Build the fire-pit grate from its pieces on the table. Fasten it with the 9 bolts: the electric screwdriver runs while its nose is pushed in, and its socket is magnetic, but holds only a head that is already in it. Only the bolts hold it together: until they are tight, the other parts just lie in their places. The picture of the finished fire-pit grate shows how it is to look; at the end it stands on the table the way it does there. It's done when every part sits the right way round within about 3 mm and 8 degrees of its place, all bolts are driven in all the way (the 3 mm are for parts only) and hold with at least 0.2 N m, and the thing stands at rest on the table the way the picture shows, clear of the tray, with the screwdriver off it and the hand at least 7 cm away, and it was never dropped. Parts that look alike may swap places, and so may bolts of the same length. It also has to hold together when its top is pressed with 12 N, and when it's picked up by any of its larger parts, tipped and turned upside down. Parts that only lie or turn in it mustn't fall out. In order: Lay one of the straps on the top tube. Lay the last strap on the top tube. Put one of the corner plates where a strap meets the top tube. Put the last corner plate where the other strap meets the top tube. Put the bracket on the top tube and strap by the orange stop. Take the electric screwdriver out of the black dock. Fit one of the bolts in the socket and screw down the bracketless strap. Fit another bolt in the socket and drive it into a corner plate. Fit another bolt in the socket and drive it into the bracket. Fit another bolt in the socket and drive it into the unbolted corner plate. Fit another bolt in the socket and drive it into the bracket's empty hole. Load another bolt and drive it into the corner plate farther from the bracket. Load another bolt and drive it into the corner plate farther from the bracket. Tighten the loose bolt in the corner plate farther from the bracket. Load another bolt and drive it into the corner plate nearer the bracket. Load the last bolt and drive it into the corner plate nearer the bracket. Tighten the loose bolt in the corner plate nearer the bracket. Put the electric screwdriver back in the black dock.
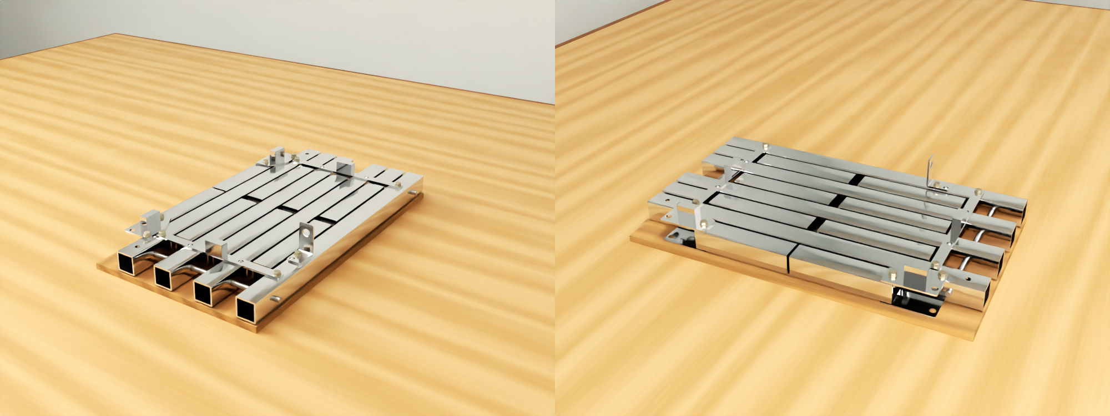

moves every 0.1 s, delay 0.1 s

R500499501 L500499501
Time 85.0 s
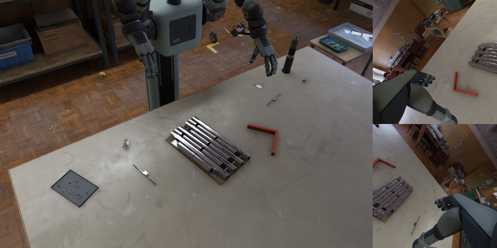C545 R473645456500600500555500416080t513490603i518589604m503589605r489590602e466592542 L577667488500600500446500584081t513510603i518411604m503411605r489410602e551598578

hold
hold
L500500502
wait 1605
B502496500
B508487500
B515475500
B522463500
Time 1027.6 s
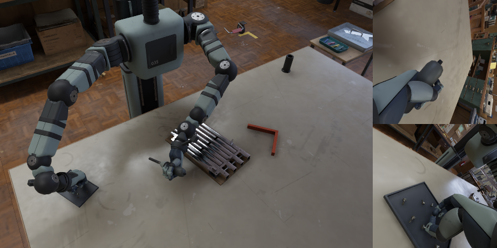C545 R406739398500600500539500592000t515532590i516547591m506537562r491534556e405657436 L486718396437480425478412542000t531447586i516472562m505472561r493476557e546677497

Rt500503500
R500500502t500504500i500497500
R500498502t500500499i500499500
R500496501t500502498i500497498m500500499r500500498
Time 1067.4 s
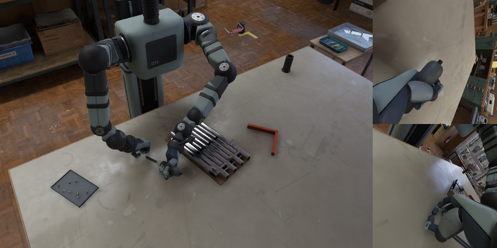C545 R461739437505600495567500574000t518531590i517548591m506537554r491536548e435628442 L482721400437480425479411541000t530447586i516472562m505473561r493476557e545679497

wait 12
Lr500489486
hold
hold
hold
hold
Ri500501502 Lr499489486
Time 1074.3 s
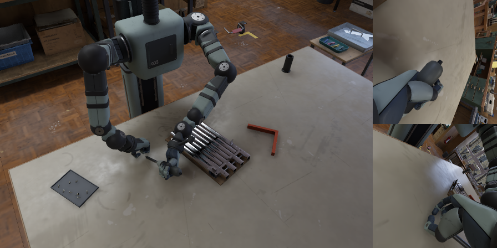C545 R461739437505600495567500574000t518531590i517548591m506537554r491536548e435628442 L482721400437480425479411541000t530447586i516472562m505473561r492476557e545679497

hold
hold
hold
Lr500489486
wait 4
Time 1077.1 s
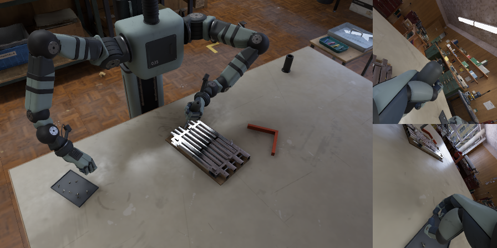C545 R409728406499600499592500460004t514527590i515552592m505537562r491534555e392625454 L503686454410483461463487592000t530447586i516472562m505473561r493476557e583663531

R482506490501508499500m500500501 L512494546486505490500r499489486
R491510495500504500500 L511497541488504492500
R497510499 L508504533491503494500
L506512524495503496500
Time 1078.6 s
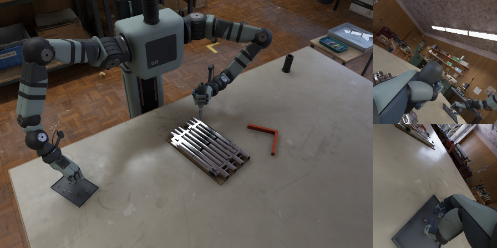C545 R404732403499600500588501453004t514527590i515552592m505536562r491534555e389629453 L509693474405490470469510594000t531446586i516472562m505473561r493476557e589668546

hold
hold
hold
Lt498490493r498489485
hold
hold
hold
hold
Lr499489486
hold
hold
Lr500489486
hold
Lm500490485
hold
hold
hold
hold
hold
hold
hold
hold
hold
hold
Lr499489486
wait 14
Lm500490486
hold
hold
hold
hold
hold
hold
hold
hold
hold
hold
Lt497490494r498489486
Lm500491485
hold
L501500502
L502501502r499489486
L502502502
L501502502
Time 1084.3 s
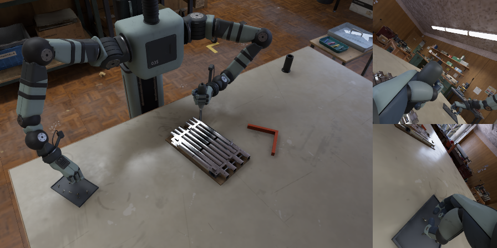C545 R404732403499600500588501453004t514527590i515552592m505536562r491534555e389629453 L509693474405489470469510594000t530447587i516472562m504473561r492476557e589669547

L500502502
L500501501r500489486
L500501500
L501500500
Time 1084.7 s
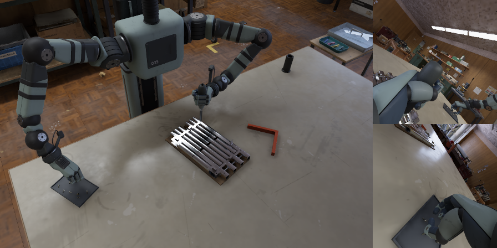C545 R404732403500600500588500453004t514527590i515552592m505536562r491534555e389629453 L509694474405490470469510594000t530447587i516472562m504473561r493476557e589669546

L502500501
L502500502t498490493
L501500503
L500500503
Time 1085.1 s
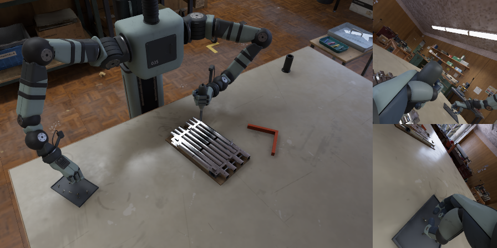C545 R404732403500600500588500453004t514527590i515552592m505536562r491534555e389629453 L509694474405490470469510594000t530446586i516472562m504473561r493476558e589669547

L499500503
hold
L498500501
Lm501491485
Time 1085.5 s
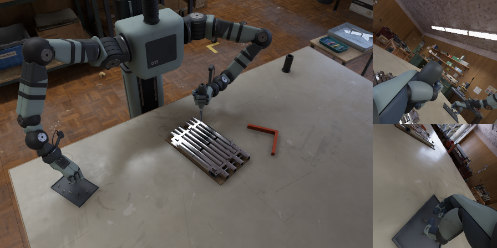C545 R404732403499600500588501453004t514527590i515552592m505536562r491534555e389629453 L509694474405490470469511594000t530446586i516472562m504473561r493476557e589669547

L499500500
L500500499
L501500499
L502500500
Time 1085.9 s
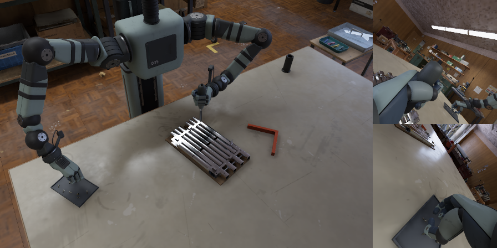C545 R404732403500600500588500453004t514527590i515552592m505536562r491534555e389629453 L509694474405491470469510594000t530446586i516472562m505473561r493476557e588669546

L502500501
L502500502r499489485
L502500503
Lm500491485
hold
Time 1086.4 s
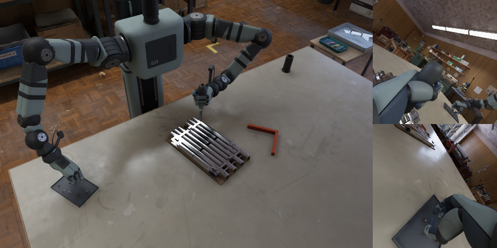C545 R404732403500600500588500453004t514527590i515552592m505536562r491534555e389629453 L509694474405490470469510594000t530446586i516472562m505473561r493476557e589669547

hold
hold
Lr498489485
hold
L501501502m500491485
hold
hold
hold
Lr499489485
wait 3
Lt498491494
hold
Lr500489485
L501501500
L502500499
L501500498
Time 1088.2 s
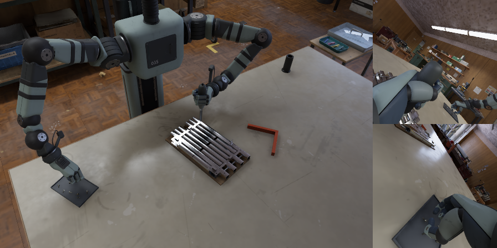C545 R404732403500600500588500453004t514527590i515552592m505536562r491534555e389629453 L509694474405490470469510594000t531446586i516472562m505473561r493476557e589669547

L500500499
L499501500m499491485
L498500502
L498500503
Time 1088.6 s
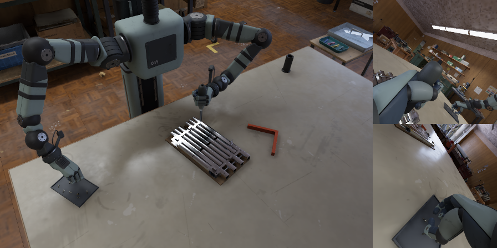C545 R404732403499600500588500453004t514527590i515552592m505536562r491534555e389629453 L509694473405490469468510594000t531446586i516472562m504473561r493476557e588669546

L500500504r499489486
L501500504
L501500504m500491485
L502500502
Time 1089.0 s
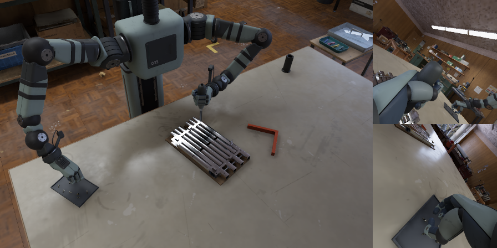C545 R404732403499600500588500453004t514527590i515552592m505536562r491534555e389629453 L509694474405491470469511594000t531446586i516472562m504473561r493476557e589669547

hold
L502500500m501491485
L502500499
L501500498
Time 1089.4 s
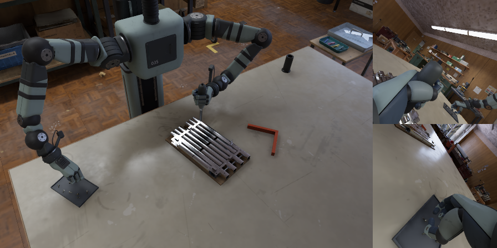C545 R404732403500600500588500453004t514527590i515552592m505536562r491534555e389629453 L509694474405490470469510594000t531446586i516472562m505473561r493476557e589669547

L500501499
L499500500r498489485
L498500501
L498500502
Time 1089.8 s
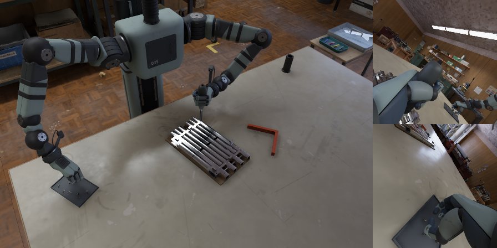C545 R404732403499600500588500453004t514527590i515552592m505536562r491534555e389629453 L509694473405490469468510594000t531446586i516472562m505473561r493476557e588669546

L499500503
L500500503r499489486
L501500503i501491483
L501500503
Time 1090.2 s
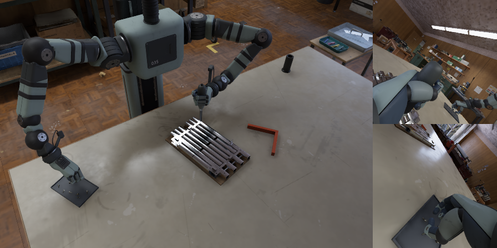C545 R404732403499600500588501453004t514527590i515552592m505536562r491534555e389629453 L509694474405491470469510594000t531446586i516472562m505473561r492476557e589669546

hold
L502500502
L502500501
hold
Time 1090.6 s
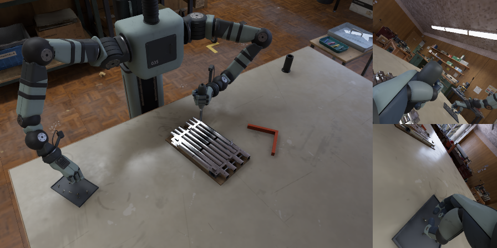C545 R404732403500600500588500453004t514527590i515552592m505536562r491534555e389629453 L509694474405490470469510594000t530446586i516472562m505473561r492476557e589669547

L500500501m500490485r500489486
hold
Li502491483
hold
L501501502
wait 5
Lr499489486
hold
hold
Lm500490486
hold
hold
L501498501
L500495502r498489485
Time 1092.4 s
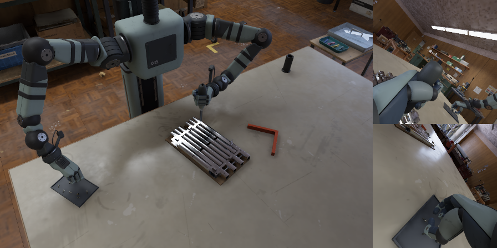C545 R404732403500600500588500453004t514527590i515552592m505536562r491534555e389629453 L509694474405490470469510594000t531446586i516472562m505473561r493476558e589669547

L500492502
L500490501
L500492501
hold
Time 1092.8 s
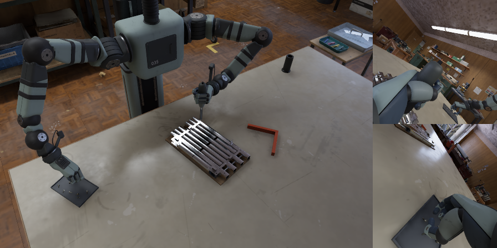C545 R404732403499600500588500453004t514527590i515552592m505536562r491534555e389629453 L509691474405490470469510594000t531446586i516472562m505473561r492476557e589667547

hold
Lm500491485
Lr500489485
hold
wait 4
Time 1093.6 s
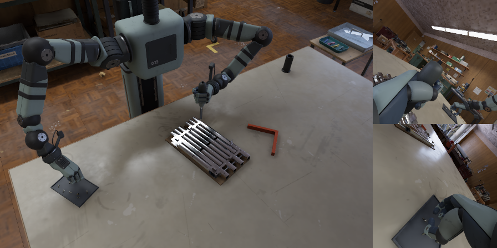C545 R404732403499600500588501453004t514527590i515552592m505536562r491534555e389629453 L509691474405490470469510594000t531446586i516472562m504473561r493476557e589667547

hold
hold
Lr499489486
Lt497490494
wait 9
Lt498490494
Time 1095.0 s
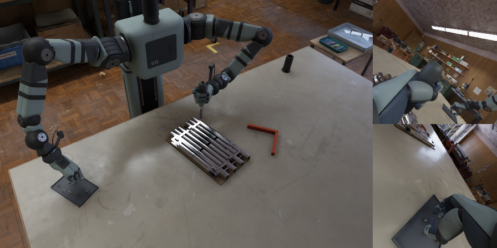C545 R404732403499600500588501453004t514527590i515552592m505536562r491534555e389629453 L509691474405490470469510594000t531446587i516472562m505473561r493476557e589667547

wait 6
Lm501491485
hold
Lt498490493
hold
hold
Li502491483
hold
hold
hold
hold
hold
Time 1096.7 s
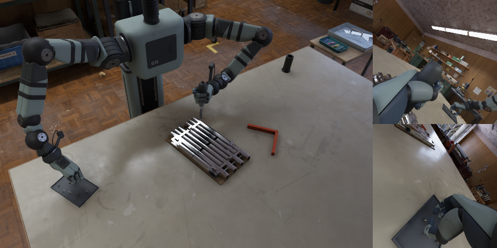C545 R404732403499600500588501453004t514527590i515552592m505536562r491534555e389629453 L509691474405490470469510594000t531446586i516472562m505473561r493476557e589667547

hold
Lm500490485
hold
hold
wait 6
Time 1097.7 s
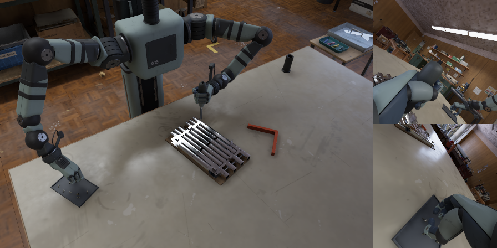C545 R404732403499600500588501453004t514527590i515552592m505536562r491534555e389629453 L509691474405490470469510594000t531446586i516472562m505473561r493476557e589667547

hold
hold
hold
hold
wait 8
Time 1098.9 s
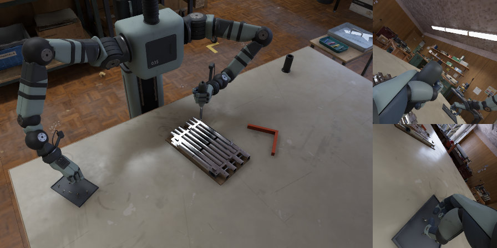C545 R404732403499600500588501453004t514527590i515552592m505536562r491534555e389629453 L509691474405490470469510594000t531446586i516472562m505473561r493476557e589667547

Lm500490485
hold
hold
hold
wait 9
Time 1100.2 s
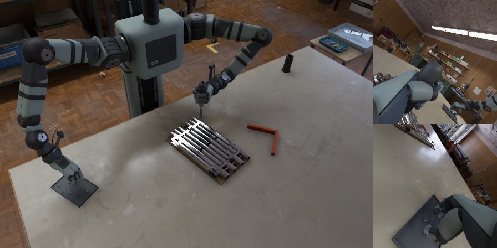C545 R404732403499600500588501453004t514527590i515552592m505536562r491534555e389629453 L509691474405490470469510594000t531446586i516472562m505473561r493476557e589667547

hold
hold
hold
hold
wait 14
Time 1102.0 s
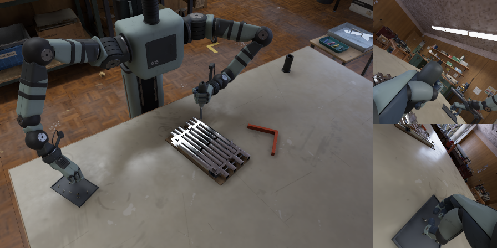C545 R404732403499600500588501453004t514527590i515552592m505536562r491534555e389629453 L509691474405490470469510594000t531446586i516472562m505473561r493476557e589667547

hold
hold
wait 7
Lr498489486
hold
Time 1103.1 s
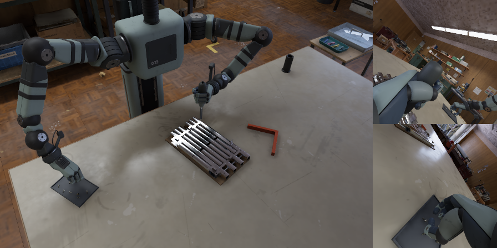C545 R404732403499600500588501453004t514527590i515552592m505536562r491534555e389629453 L509691474405490470469510594000t531446586i516472562m505473561r493476557e589667547

hold
Lr499489486
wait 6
Lr500489486
hold
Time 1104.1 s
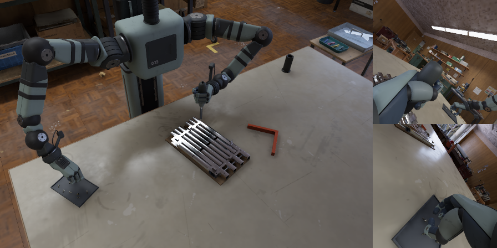C545 R404732403499600500588501453004t514527590i515552592m505536562r491534555e389629453 L509691474405490470469510594000t531446586i516472562m505473561r493476557e589667547

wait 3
Lt497490494
L500502501
L500505501
L499506501
L499504501
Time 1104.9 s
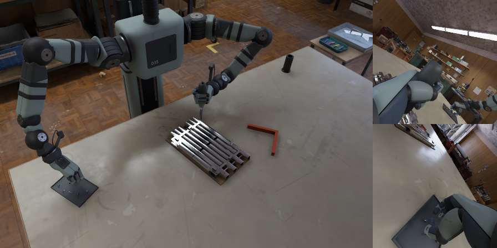C545 R404732403499600500588501453004t514527590i515552592m505536562r491534555e389629453 L509693474405489470469510594000t530446587i516472562m505473561r493476557e589668547

L500502501
L500502501r499489486
L501501501
L501500500
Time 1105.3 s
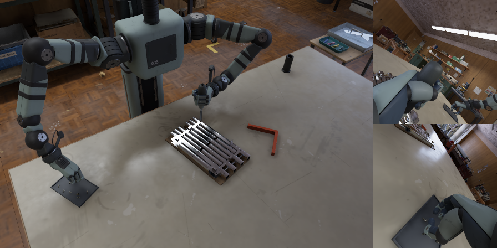C545 R404732403499600500588501453004t514527590i515552592m505536562r491534555e389629453 L509694474405490470469510594000t530446587i516472562m505473561r493476557e588669546

hold
L501499502
L501499503
L501499503t498490493
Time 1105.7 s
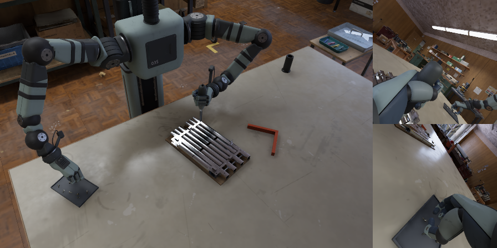C545 R404732403500600500588500453004t514527590i515552592m505536562r491534555e389629453 L509694474405489470469510594000t530446587i516472562m505473561r493476557e589669546

L500499503
L499499503
L498499502
hold
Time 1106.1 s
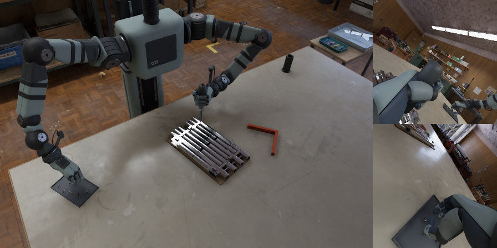C545 R404732403499600500588501453004t514527590i515552592m505536562r491534555e389629453 L509694474405489470469510594000t531446586i516472562m505473561r493476557e589669546

L500499500
L500499499
L501499499
hold
